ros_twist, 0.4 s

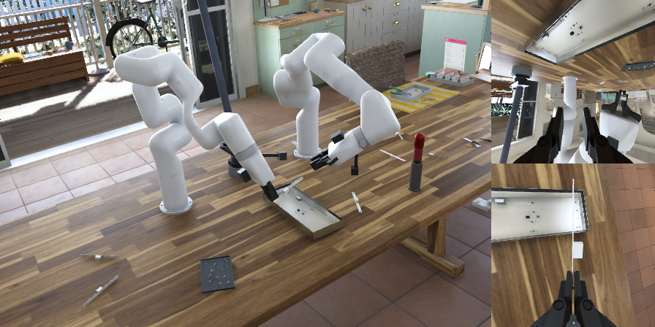R 458 -160 172, 31 29 -91, 94 -21 26, 2. L 455 45 213, -59 -61 -53, 72 -69 -1, 27. Camera 1476 -857 920, -76 46 -46, 55 83 -8

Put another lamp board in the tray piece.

right_twist: {linear: {x: -0.024, y: 0.152, z: 0.023}, angular: {x: -0.25, y: -0.50, z: 1.11}}
right_gripper: {position: 0.000}
left_twist: {linear: {x: 0.000, y: 0.000, z: 0.000}, angular: {x: 0.00, y: 0.00, z: 0.00}}
left_gripper: {position: 0.027}
